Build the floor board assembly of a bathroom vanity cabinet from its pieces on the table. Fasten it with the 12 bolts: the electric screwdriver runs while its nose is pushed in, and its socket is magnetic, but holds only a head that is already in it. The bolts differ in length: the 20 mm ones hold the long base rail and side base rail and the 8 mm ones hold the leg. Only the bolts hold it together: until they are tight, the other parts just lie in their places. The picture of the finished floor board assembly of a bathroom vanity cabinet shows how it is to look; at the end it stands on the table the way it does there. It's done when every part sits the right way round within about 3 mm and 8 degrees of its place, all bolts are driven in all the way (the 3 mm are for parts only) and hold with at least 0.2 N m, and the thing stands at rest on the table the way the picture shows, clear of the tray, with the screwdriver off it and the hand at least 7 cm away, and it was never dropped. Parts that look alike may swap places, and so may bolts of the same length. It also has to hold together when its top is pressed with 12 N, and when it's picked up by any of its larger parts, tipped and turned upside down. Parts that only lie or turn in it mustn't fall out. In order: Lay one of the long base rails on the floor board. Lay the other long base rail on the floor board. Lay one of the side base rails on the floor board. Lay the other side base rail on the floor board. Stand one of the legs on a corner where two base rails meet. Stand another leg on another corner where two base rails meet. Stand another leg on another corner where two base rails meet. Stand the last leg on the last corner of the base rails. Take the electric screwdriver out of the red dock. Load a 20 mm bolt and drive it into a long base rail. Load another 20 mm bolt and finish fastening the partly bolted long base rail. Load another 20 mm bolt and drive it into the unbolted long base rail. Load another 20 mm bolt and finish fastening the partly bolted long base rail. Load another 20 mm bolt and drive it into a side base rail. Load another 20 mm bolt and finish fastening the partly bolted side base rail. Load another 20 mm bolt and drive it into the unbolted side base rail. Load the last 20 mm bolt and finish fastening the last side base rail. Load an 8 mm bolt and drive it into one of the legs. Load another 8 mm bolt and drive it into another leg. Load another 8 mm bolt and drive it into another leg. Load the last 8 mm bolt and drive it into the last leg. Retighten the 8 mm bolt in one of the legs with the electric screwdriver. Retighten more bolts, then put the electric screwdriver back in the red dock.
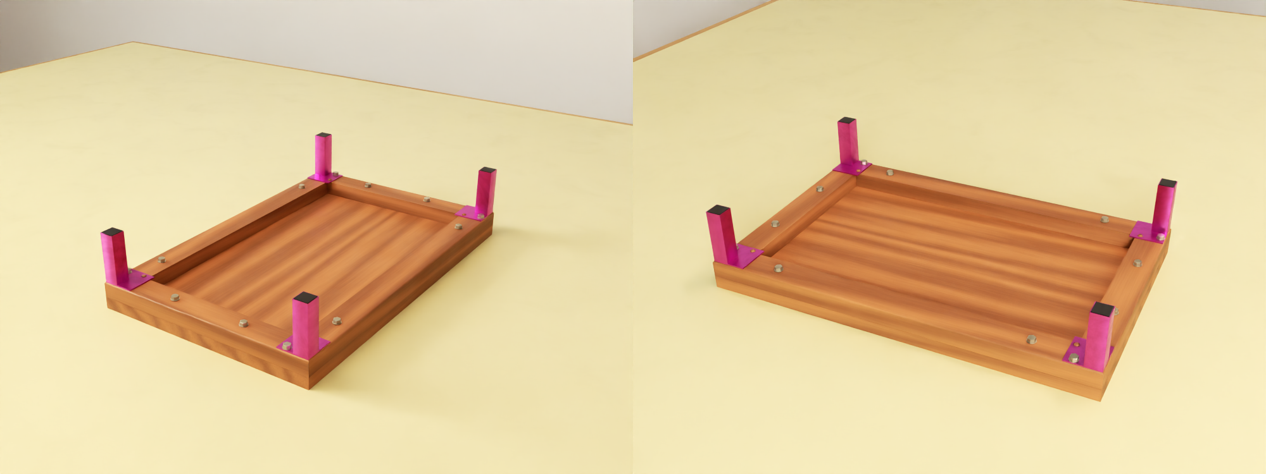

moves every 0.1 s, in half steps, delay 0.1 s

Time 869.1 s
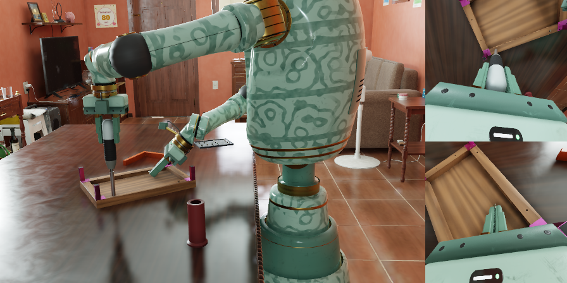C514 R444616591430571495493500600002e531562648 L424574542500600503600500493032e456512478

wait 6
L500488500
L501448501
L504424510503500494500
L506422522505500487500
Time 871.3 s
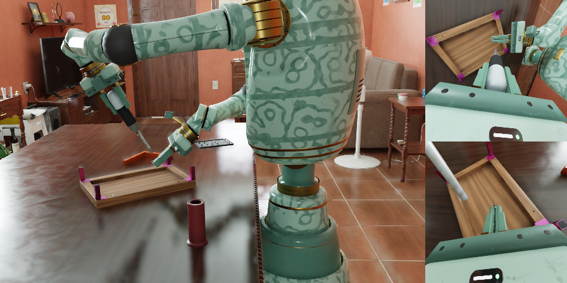C514 R449605583426565486481500598002e532562651 L430557568546587518589455488032e448508501

R520500468497486511500 L514520503
R514500479498492507500 L511516503
R506500489500496503500 L506508503
R503500494
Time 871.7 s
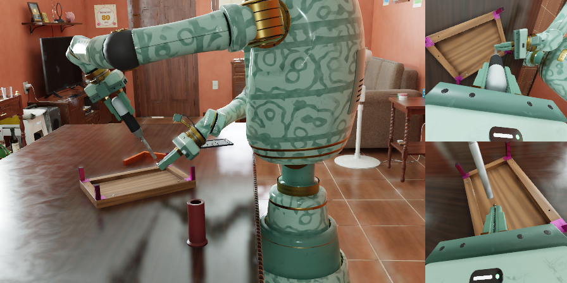C514 R453605576422559477471500596002e534563651 L432562569546587518589455488032e448511500

L501498499
hold
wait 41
L503500500
L503504500
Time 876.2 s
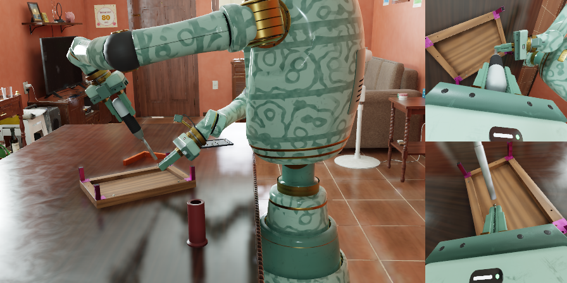C514 R453605576422558476471500596002e534563651 L433562569546587518589455488032e448511500

L503508497
L503512497
R500496500 L504512499
L506508500
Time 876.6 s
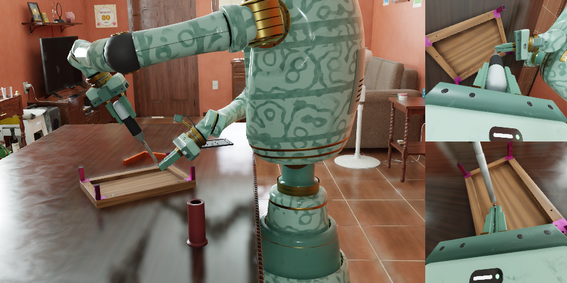C514 R453605576422558476471500596002e534563651 L433564568546587518589455488032e449512500

L506504500
L503504500
R501498499 L503502500497494500500
L503502503490482498500
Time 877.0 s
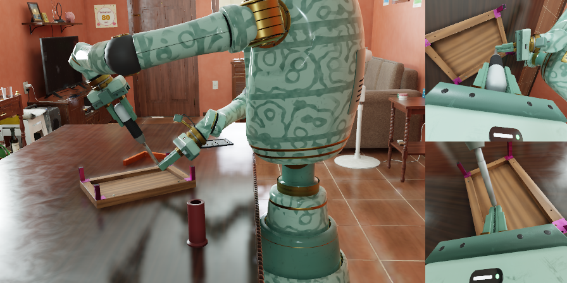C514 R453605576423559476471500596002e534563651 L434566568546587518589455488032e449513500

L503500503485472495500
L500502500483468494500
L499502499485466495500
L502502496483466496500
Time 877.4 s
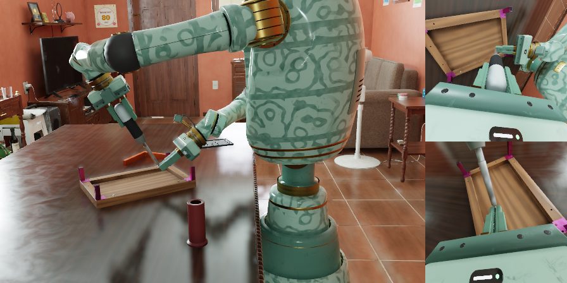C514 R454605576423559476471500596002e534563651 L434566569546587518587452509032e449512501

L504500496483466496500
L506498500483466496500
L506498503482468495500
R501498501499500501500 L503498506482468495500
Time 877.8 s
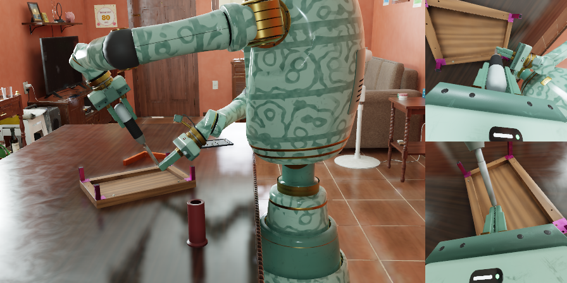C514 R453605575423559476470500596001e534563651 L434566568545587519579451537032e448510499

L500500506483468494500
L497502500483468494500
L497500497485468495500
L502500496483466496500
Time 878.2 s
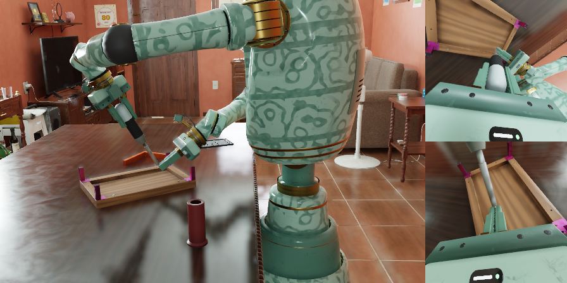C514 R453605576422558476470500596001e534563651 L434566569545588518565455561032e448507501

L503498497483466496500
L501498499483468496500
L501498501482468495500
L501498501482468495500
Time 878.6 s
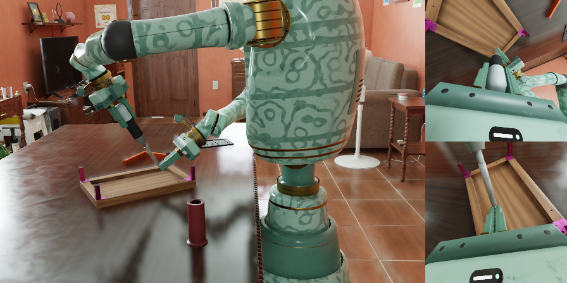C514 R453605576422558476470500596001e534563651 L435566569544588518545461580032e448505500

L501498501482468495500
L500498500482468495500
L500498500483468496500
L500498500483468496500
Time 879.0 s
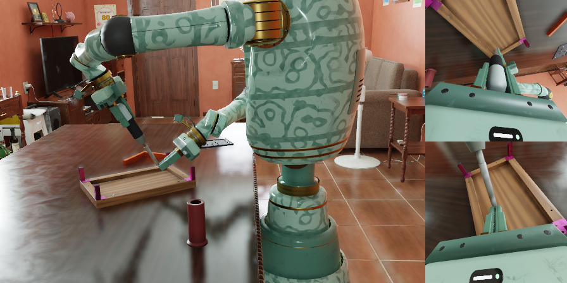C514 R453605576422558476470500596002e534563651 L435566569543589517522472593032e447503501

L500498500486472497500
L500498500493486498500
hold
L501498499499500501500
